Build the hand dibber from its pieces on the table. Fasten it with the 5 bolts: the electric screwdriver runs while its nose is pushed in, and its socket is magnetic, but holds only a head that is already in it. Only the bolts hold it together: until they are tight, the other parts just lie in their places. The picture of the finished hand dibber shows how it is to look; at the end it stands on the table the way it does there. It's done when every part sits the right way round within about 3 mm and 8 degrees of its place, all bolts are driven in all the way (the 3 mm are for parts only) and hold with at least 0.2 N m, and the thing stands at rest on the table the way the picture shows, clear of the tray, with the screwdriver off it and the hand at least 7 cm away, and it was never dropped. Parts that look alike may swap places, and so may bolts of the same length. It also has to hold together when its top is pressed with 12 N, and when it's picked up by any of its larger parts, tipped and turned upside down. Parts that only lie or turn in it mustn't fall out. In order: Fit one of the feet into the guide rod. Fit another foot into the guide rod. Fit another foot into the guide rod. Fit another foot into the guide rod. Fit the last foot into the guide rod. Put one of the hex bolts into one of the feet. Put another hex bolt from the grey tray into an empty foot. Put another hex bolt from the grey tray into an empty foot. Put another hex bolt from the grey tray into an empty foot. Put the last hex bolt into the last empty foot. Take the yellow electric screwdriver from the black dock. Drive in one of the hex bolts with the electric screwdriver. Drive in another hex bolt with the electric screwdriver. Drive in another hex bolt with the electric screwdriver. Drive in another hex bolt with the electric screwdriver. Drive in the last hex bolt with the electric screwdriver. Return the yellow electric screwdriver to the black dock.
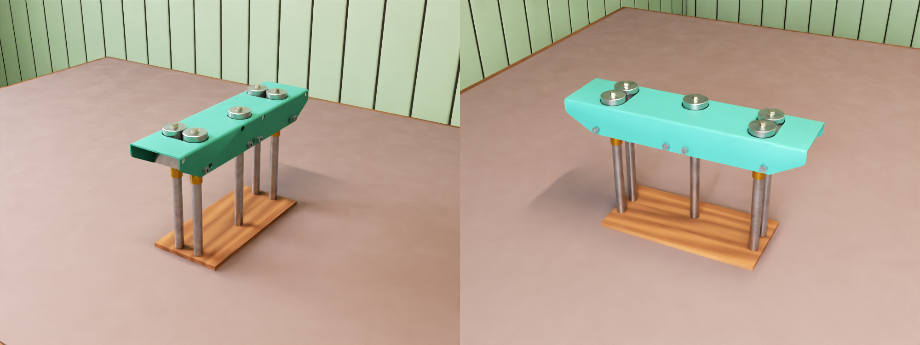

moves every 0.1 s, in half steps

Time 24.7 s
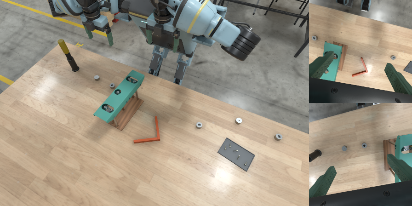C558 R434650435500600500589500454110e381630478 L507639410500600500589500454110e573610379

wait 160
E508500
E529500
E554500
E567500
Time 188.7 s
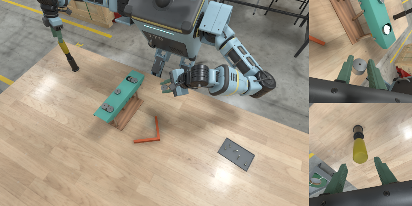C558 R366667463484598485567500426058e384644541 L505678386436571529484450585030e614666378

L431468533479512528500
L431468531477512529500
L429470532475512529500
L429470532475512527500
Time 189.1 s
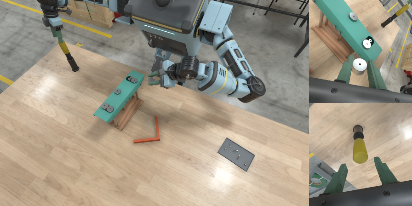C558 R366667463484598485567500426058e385643542 L490672393424561524501464593030e603670373

L429472534475512527500
L431474533475510527500
L431480533474508525500
L429484532472506526500
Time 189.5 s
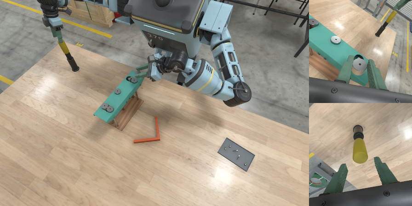C558 R366667463484598485567500426058e384643542 L474667400415550519513485598030e589674370

L434504529474506523500
L444530527479504518500
L463544517488502510500
L485540507
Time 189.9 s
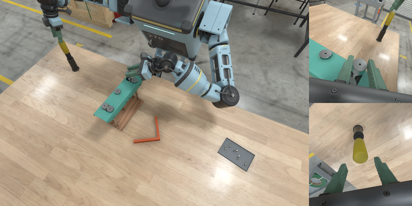C558 R366667463484598485567500426058e385643542 L464673405411542515517499599030e579682372

L498526498
L502512498500500500500
hold
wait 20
L498502502
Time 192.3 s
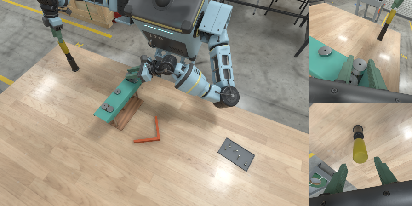C558 R366667463484598485567500426058e385643542 L464675404411542515517499599030e580684373

L498504502
L498506502500500502500
L500506500
L500508500
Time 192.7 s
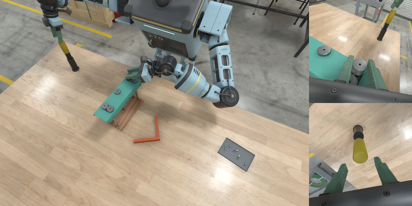C558 R366667463484598485567500426058e385643542 L464676405410541515517499599030e580685374

L500508500
L500506500
L500506500
hold
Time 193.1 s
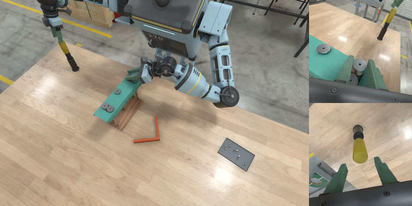C558 R366667463484598485567500426058e385643542 L464678405410541515517499599030e581685374

L500502500
hold
L500502500
hold
L500504500
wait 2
L500500500
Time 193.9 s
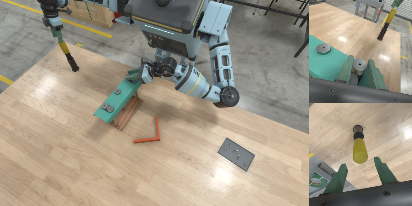C558 R366667463484598485567500426058e385643542 L464678405410541516517499599030e581686374

hold
hold
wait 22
L500500500500500502500
hold
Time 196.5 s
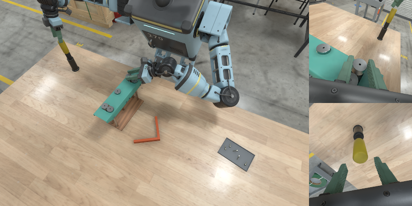C558 R366667463484598485567500426058e385643542 L464678405410541516517499599030e581686374

hold
L500502500
hold
L500504500
L502504500
L502506500
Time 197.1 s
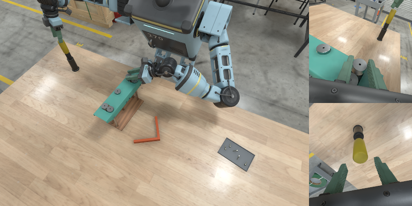C558 R366667463484598485567500426058e385643542 L464678405410540516517499599030e581686374

hold
L500500500500500500500
hold
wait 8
L502498500500500498500
